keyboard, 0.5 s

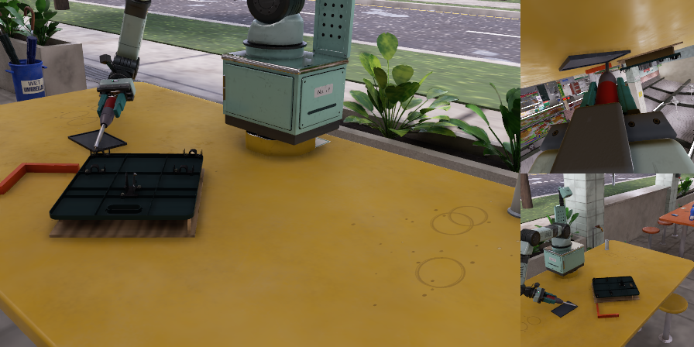R -411 413 1390, -2 39 -92, 99 -9 -6, 35. Camera 479, 1 39 92, 100 -2 0

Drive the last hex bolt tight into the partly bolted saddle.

> d1 r8 w17 i2 x10
